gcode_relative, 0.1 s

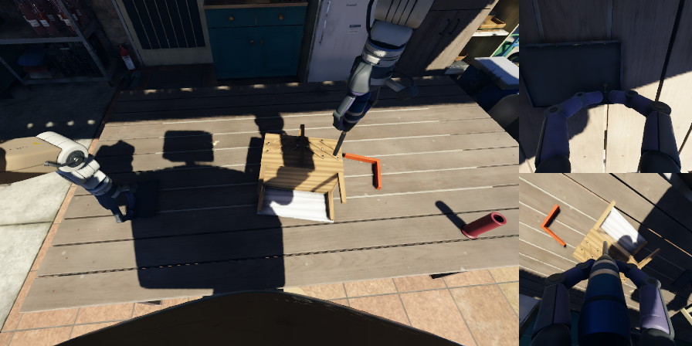R 471 -203 345, 2 1 -100, -51 86 0, 22, tips 0 -21 145, 0 18 146. L 403 428 16, -2 -10 -99, -99 -15 4, 7, tips 0 12 130, 0 -11 131. Base. Head 0 55. Camera 90 1 687, 57 0 -82, 0 -100 0

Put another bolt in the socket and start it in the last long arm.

T1 G91 G1 X0.0 Y0.0 Z0.0 A0.0 B0.0 C0.0 S7.6
T2 G91 G1 X0.5 Y-0.8 Z-1.5 A-0.6 B0.0 C-0.4 S7.4
